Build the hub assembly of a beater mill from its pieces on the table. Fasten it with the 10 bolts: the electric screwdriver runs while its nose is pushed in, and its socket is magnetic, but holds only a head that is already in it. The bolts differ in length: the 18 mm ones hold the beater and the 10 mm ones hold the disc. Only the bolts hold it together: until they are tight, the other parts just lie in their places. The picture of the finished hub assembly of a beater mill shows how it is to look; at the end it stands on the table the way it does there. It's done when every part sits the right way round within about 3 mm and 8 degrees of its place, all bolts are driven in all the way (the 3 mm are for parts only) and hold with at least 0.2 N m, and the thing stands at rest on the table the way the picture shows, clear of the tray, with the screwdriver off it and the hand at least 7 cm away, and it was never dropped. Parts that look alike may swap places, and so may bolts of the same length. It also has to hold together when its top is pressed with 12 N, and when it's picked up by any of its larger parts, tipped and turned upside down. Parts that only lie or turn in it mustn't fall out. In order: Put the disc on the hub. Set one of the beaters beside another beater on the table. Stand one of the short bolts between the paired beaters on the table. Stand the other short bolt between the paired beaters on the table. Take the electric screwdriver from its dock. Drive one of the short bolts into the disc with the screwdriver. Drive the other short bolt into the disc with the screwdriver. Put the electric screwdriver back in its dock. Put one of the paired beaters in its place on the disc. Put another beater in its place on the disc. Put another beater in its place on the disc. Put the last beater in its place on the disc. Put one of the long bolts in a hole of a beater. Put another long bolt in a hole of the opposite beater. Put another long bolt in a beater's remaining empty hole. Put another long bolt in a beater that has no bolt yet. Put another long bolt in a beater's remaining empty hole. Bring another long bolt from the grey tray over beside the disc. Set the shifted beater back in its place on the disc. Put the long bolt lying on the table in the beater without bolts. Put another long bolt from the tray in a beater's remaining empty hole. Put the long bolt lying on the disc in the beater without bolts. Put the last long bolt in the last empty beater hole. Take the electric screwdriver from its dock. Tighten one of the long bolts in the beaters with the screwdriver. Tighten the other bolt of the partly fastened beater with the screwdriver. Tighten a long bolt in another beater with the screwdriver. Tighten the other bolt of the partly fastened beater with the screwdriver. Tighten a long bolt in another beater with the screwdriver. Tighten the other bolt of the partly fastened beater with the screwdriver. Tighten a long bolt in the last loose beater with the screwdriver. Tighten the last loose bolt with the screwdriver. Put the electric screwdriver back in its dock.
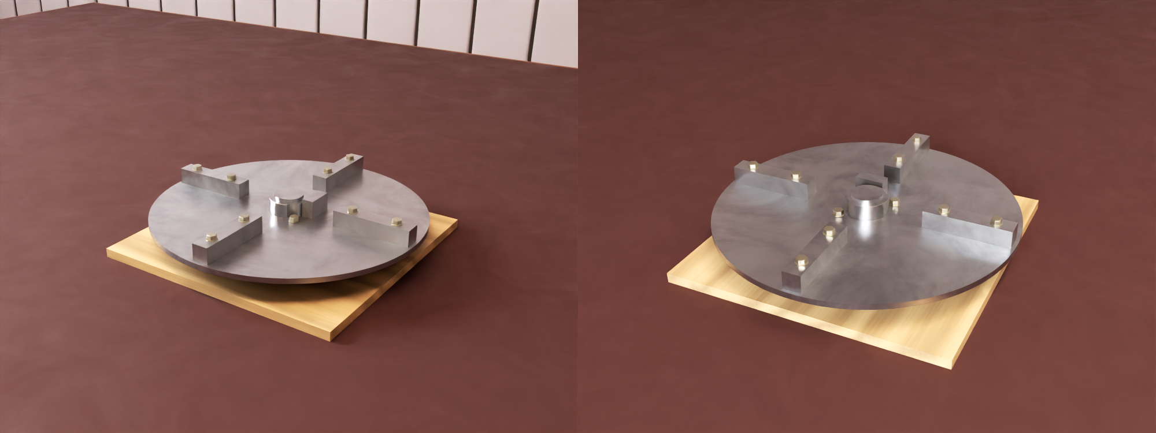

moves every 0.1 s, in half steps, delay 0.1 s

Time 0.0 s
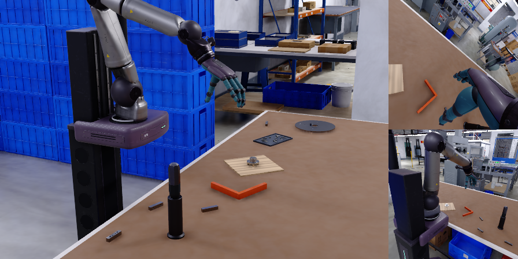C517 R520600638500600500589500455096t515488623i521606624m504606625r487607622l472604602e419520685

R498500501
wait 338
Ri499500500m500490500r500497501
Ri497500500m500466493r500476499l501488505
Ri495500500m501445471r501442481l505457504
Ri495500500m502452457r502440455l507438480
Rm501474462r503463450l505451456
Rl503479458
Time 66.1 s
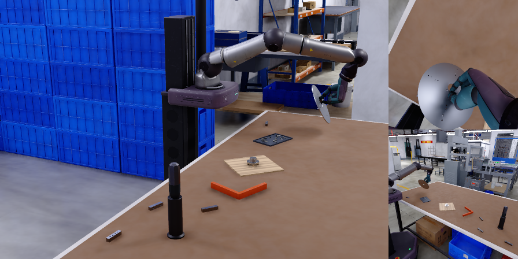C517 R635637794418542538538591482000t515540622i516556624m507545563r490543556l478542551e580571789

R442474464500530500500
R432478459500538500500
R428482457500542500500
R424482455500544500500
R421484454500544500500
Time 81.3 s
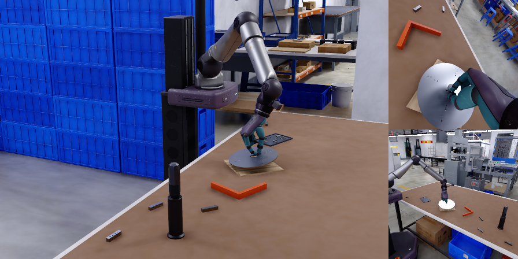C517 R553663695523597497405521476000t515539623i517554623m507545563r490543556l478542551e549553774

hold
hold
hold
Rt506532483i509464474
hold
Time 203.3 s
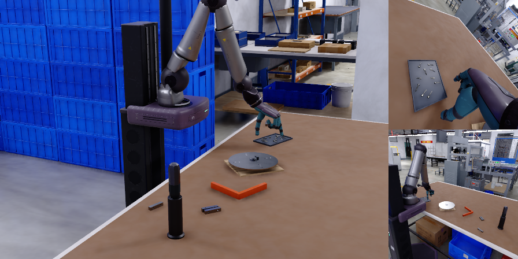C517 R573662752500600499600500492053t515500624i515594627m506543575r490540566l479539560e515528745

Rt501512485i500491488
Rt501510485i501488482
Rt501511490i501490485
Rt501511496i501491493
Rt501513499i501490499
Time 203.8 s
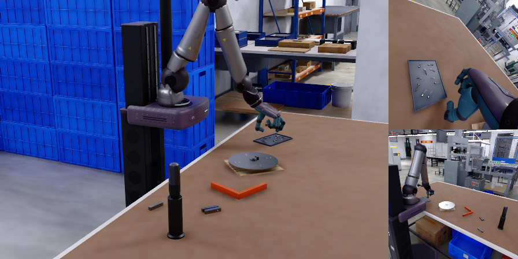C517 R573662752500600499600500492026t516518607i516577609m506543575r490540566l479539560e515528745

Rt501510499i502487499
Ri502487500
Ri501489500
Rt500504500i500495500
Rt500505500i500497499
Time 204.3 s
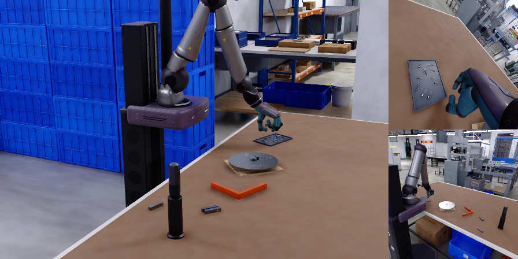C517 R573662752500600499600500492005t517531606i518559608m506543575r490540566l479539560e515528745

Rt500500499i501496499m500500499
Rt501504496i502489494m500500497r500500498l500501498
Rt502513492i504483490m500500497r500500497l501500497
Rt502517491i503484489m500500497l501500497
Rt501512495i501492496m500500497r500500497l501500497
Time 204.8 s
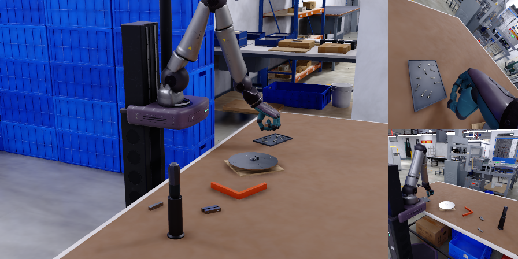C517 R573662752500600499600500492000t518538603i520549604m506543571r490540564l479539558e515528745

Rt499499502i498508504m500500502r500500502l500500502
Rt499498503i498508504m500500504r500500502
Ri498507503
Rr500500502
Rl500500501
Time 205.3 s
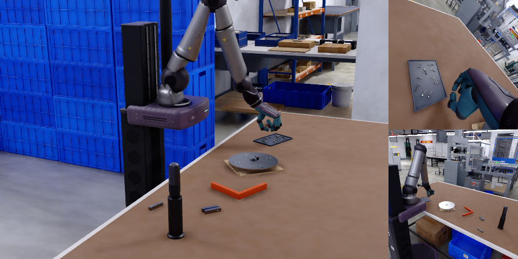C517 R573662752500600499600500492000t517537606i518557608m506543574r490540565l479539559e515528745

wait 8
R499488503
R502476506501496497500
R507466514501490494500
R512464521501482490500
R516476528502474489500
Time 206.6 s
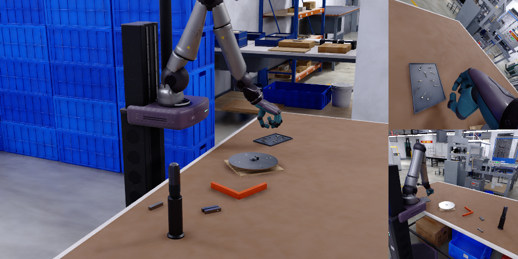C517 R574658754502600500600498496000t517537606i518557608m506543574r490540566l479539560e512526745

R518494531505468489500
R519518533509466492500
R522534533513464494500
R520544530513466498500
R519548526512470500500
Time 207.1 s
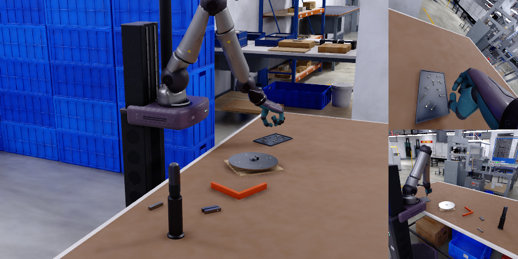C517 R579660761508600506598491520000t517537606i518557608m506543574r490540566l479539560e514530734

R512548518508476502500
R508544512507484503500
R502536506504490502500
R499530503
R497522502
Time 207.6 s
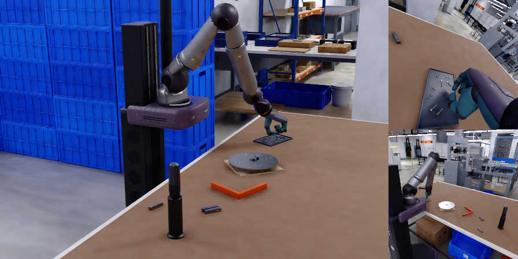C517 R581670764504599512594492534000t517537606i518557608m506543574r490540566l479539560e524542719

R498516501
hold
hold
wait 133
R500500500
R502504503
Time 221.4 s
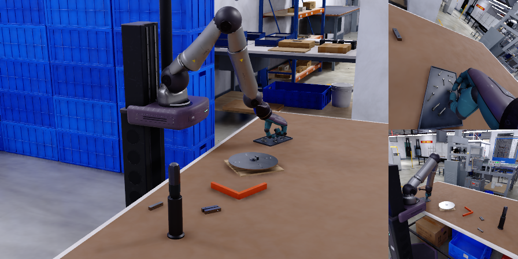C517 R581673765504599512594492534000t517537606i518557608m506543574r490540566l479539560e527545718

R504508507
R505510511500498500500
R502512511
R500512507
R499510503
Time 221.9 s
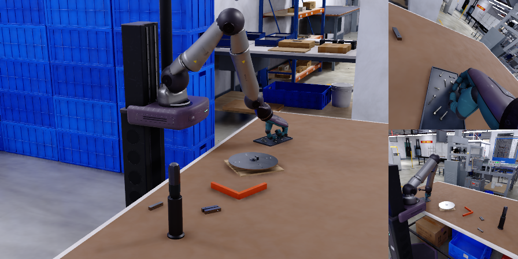C517 R582675767504599512593492535000t517537606i518557608m506543574r490540566l479539560e529547719

R500506500
R499504498
hold
hold
hold
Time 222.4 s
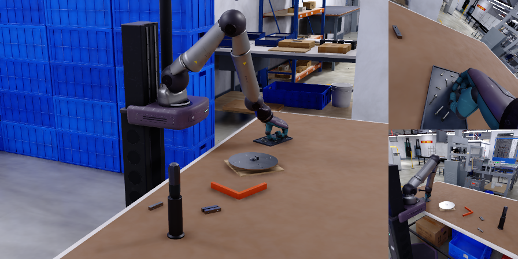C517 R582676767504599512593492535000t517537606i518557608m506543574r490540566l479539560e531548719

hold
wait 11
R498498501
R498496501t500504500i500495500
hold
Rt500504500i501495500
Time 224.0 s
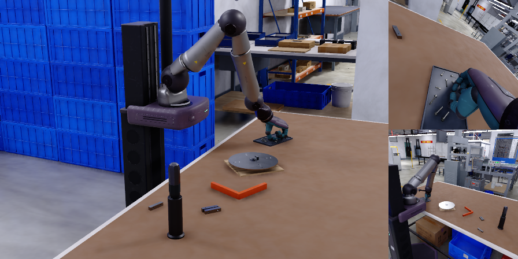C517 R583676767504599512593492535000t517539606i519555608m506543574r490540566l479539560e531548720

Rt500504500
Rt500501499i500498498m500500499r500500499l500500499
Ri500498498m500500498r500500498l500500498
Rm500500497r500500497
Rl500501498
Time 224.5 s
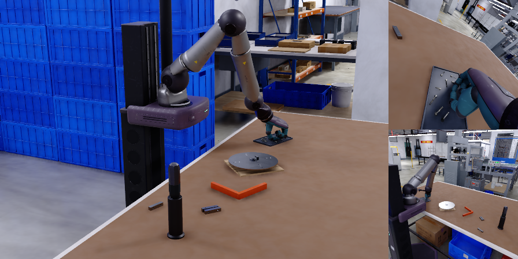C517 R583676767504599512593492535000t517540606i519553608m506543573r490540565l479539558e531548720

Rm500500498r500501498l500501498
R499496498
R499494498
R499490498m500500499
R497488499
R497484499
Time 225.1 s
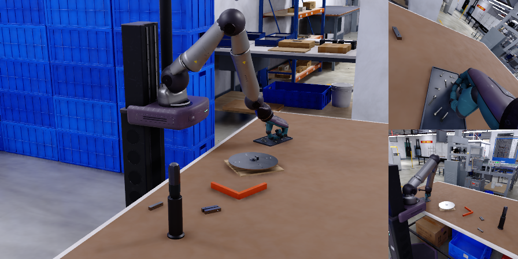C517 R583675767504599512593492535000t517540606i519553608m506543570r490541562l479540556e530547720

R497478499
R498472501
R498472501
R498480501
hold
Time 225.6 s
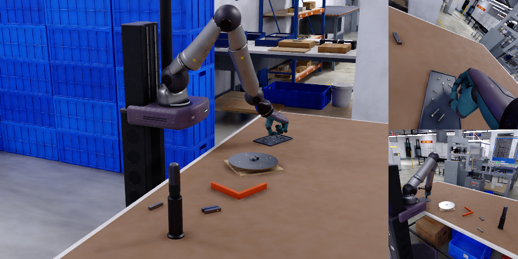C517 R583670767504599512593492535000t517540606i519553608m506543570r490541562l479540556e526544720

hold
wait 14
R498498497
R495494492
R488488479500502500500
R478478455501508502500
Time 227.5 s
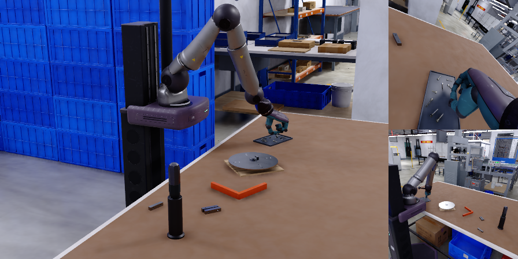C517 R583669766504599512593492535000t517540606i519553608m506543570r490541562l479540556e525543720

R467472428502516503500
R458474410503524505500
R451478400502526506500
R448482395502528506500
R447484391500530507500t501501499
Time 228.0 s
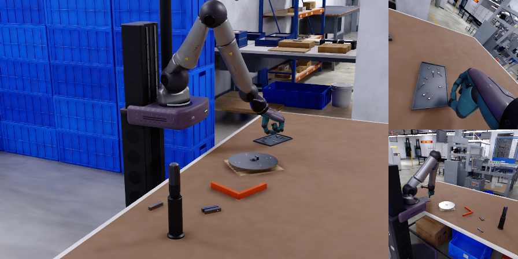C517 R576665751503599513597494523000t517540606i519553608m506543570r490541562l479540556e511539712

R445488390500530507500
R445488390497528507500
R443492391497528507500
R446492392498528508500i500499500
R449494393498530508500
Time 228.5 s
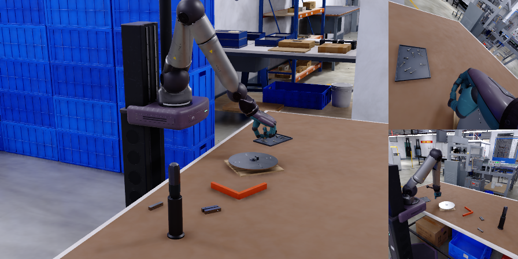C517 R564662727501599512600499501000t518540606i519553608m506543570r490541562l479540556e491536705

R450494392497530507500
R450494394496528508500
R450492394496528508500
R450492392494530509500
R448494388494530509500
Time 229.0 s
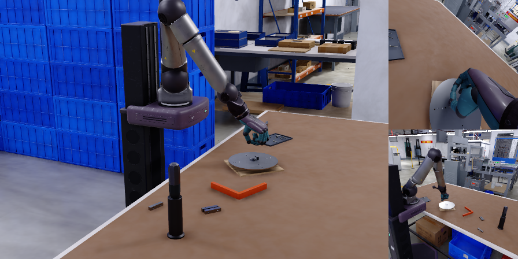C517 R552661703498599510598504479000t518540606i519553608m506543570r490541562l479540556e476536703

R448496388494530509500
R449498390493530507500
R450500392491530508500
R451500393489530509500
R451500393489530509500
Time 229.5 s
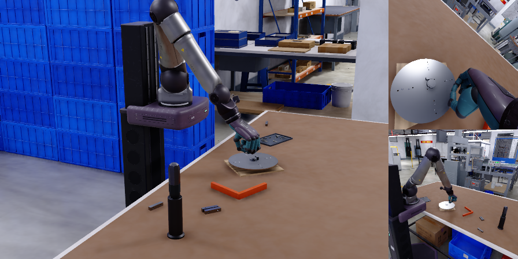C517 R541660678494600507589509456000t518540606i519553608m506543570r490541562l479540556e471535704

R451502393489530509500
R453502392489530509500
R454502394489530509500
R454502397488528508500
R451502400487528509500
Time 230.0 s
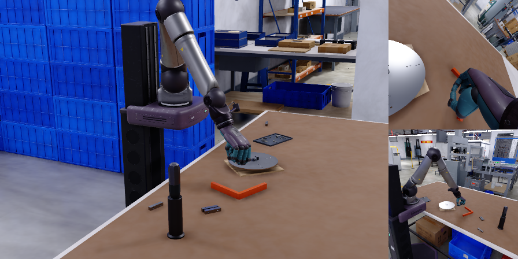C517 R530661653488599502576511436000t518540606i519553608m506543570r490541562l479540556e476535704

R450502399487528509500t499501499
R452500398487528509500
R451504393487528509500
R450506392485528510500
R448508395485528510500
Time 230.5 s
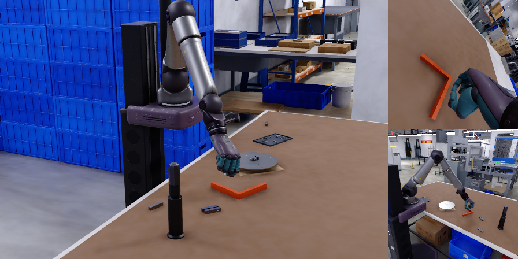C517 R519662630481598496560508420000t517540606i519553608m506543570r490541562l479540556e486539701

R450508401484526508500
R456510414484524508500t501501500
R464512428486520507500
R474512445489514505500i500498499
R480512458492510505500
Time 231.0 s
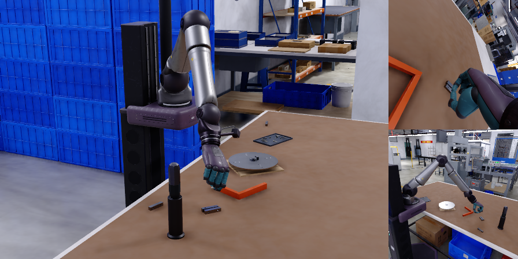C517 R509664608474596490543503410000t517540606i519553608m506543570r490541562l479540556e499547695

R485512469495506503500t500502499
R489512476
R491510487
R493508493
hold
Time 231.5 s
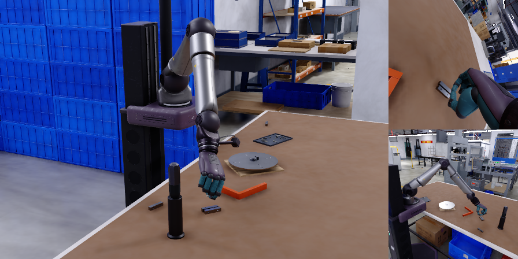C517 R505667601471595488538500408000t518539606i519552608m506543570r490541562l479540556e502553692

R497502499
hold
hold
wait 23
R504502502
R508508502
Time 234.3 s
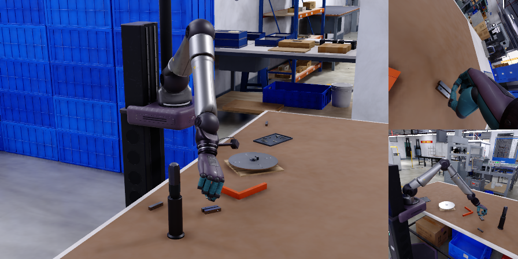C517 R505668600471595488538500408000t518539606i519552608m506543570r490541562l479540556e502553691

R514516503
R516522502
R514522500
R508518502
R503512501
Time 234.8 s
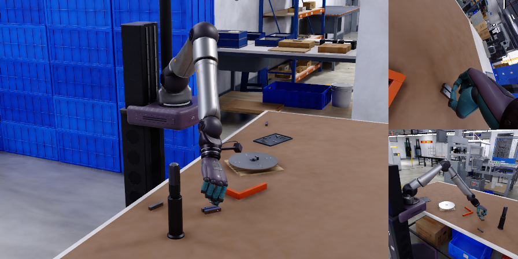C517 R508671600471595488538500408000t518539606i519552608m506543570r490541562l479540556e505556690

R501508502
hold
hold
R499498503
hold
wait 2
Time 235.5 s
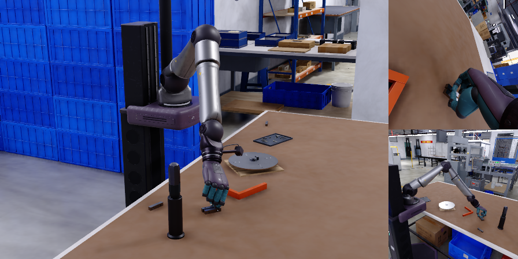C517 R508673600471595488538500408000t518539606i519552608m506543570r490541562l479540556e506558689

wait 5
Rt500501499i500499499
Rt500501500i500499500
Rt500499500i500501500
Rt500496500i500504500
hold
Rt500498500i499505500m500500502r500500502l500500501
Rl500500502
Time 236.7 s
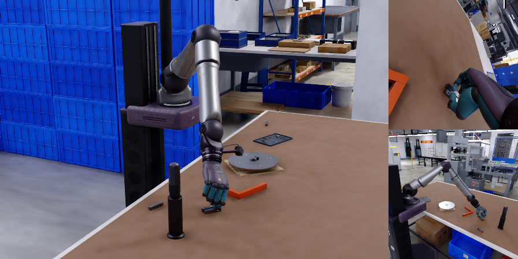C517 R508673600471595488538500408000t517536606i519556608m506543570r490541562l479540556e506558689

Rm500500502r500499503l500499502
Rm500500502r500500502l500500502
Rm500500502r500499501l500500501
Rm500500502r500500501
R498494501
R498488501
R495478503l501499501
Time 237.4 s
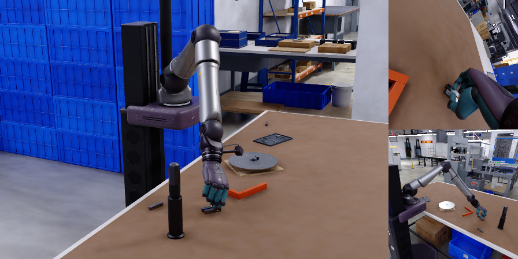C517 R508673600471595488538500408000t518536606i518559608m507543574r490540566l478540559e506558689

R492474505
R487470506
R486470507
R487476506
R492484505
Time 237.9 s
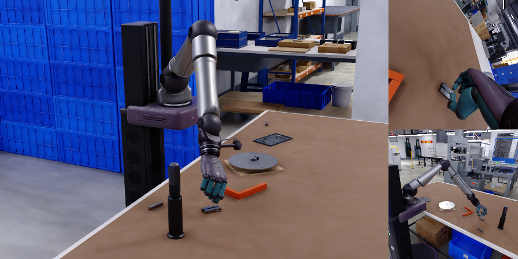C517 R507668600471595488539500408000t518536606i518559608m507543574r490540566l479539560e503554691

hold
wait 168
Rt500499500
R501504502
R504510499t500498500i500501500
R511520498
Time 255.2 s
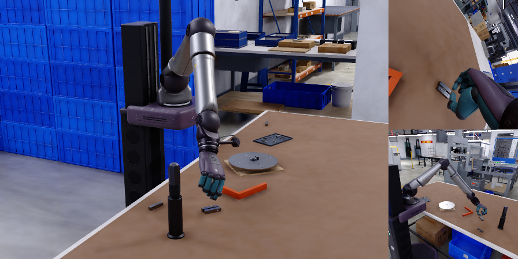C517 R506667601471595488538500408000t517536606i518559608m507543574r490540566l479539560e502552692

R515528497
R513530498
R507524500
R501516502
R499510503
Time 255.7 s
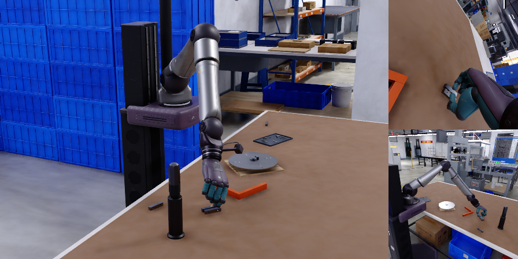C517 R508672600471595488538500408002t517534606i518559608m507543574r490540566l479539560e506557690

hold
hold
R498498501
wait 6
Rt500505500i500495500
hold
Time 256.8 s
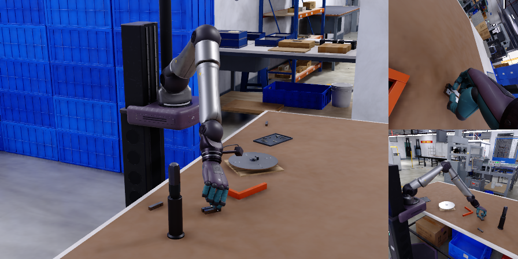C517 R508674600471595488538500408001t517534606i518559608m507543574r490540566l479539560e507558689

R500498500i501495500
Ri501495499
hold
Rt500502500i500497500
Rt500500499i500499499r500500499l500500499
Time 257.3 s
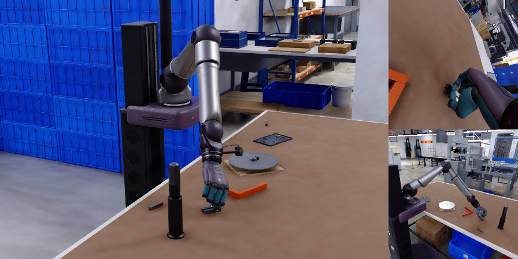C517 R508674600471595488538500408000t517539606i519552608m507543574r490540566l479539560e506558689

Rm500500498r500500498l500501498
Rt500502499i500498499m500500497r500500497l500500498
Rr500500497l500500498
Rm500500498l500501498
hold
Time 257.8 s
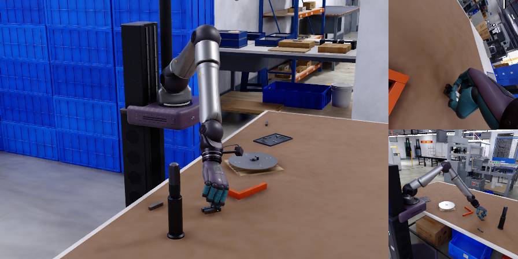C517 R508674600471595488538500408000t517539606i519552608m507543571r490540563l479539557e506558689

hold
hold
hold
Rm500500499
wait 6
Rt500501500i500501500m500500501
Rt501500500i500502500m500500502r500500501l500500501
Rt500496500i499506500r500500502l500500502
R500498500t500497500m500500502
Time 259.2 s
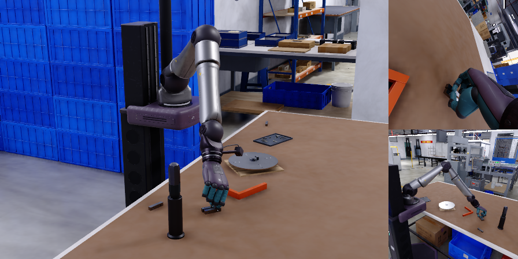C517 R508674600471595488538500408000t517539606i519553608m507543571r490540563l479540557e506558689

Rm499500502r500500502
Rm499500502r500500502l500499501
Rm500500502
hold
Rm500500501l500500501
R499492503
R498486504
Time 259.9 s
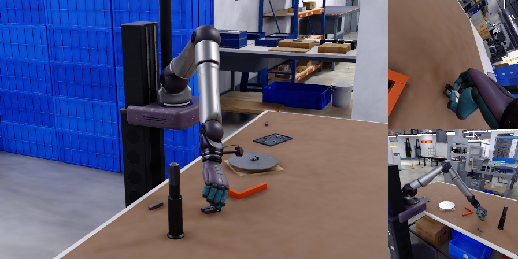C517 R508674600471595488538500408000t517536606i518558608m506543574r490540566l478539559e506558689

R495478503
R492472505
R488470508
R487472509
R487478506
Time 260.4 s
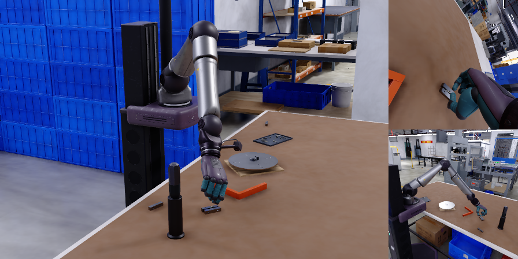C517 R507669600471595488539500408000t517536606i518558608m506543574r490540566l478539560e504555691

R489486505
hold
hold
R499498503
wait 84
R501500502t500499500i500501500
R506508501
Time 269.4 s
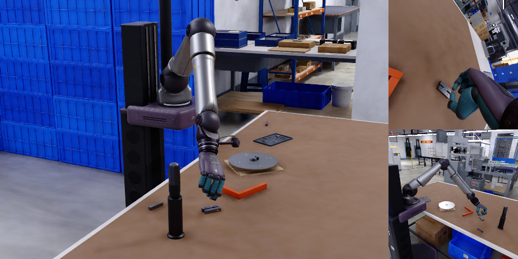C517 R506667601471595488538500408000t517536606i518558608m506543574r490540566l478539560e502553692

R511518498t500498500i500501500
R515526497i500501500
R515528497
R509524499
R504516499
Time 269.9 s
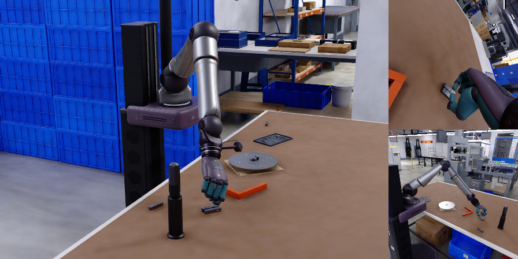C517 R508671600471595488539500408002t517534606i518559608m506543574r490540566l478539560e505556690

R501510502
R499506503
hold
hold
hold
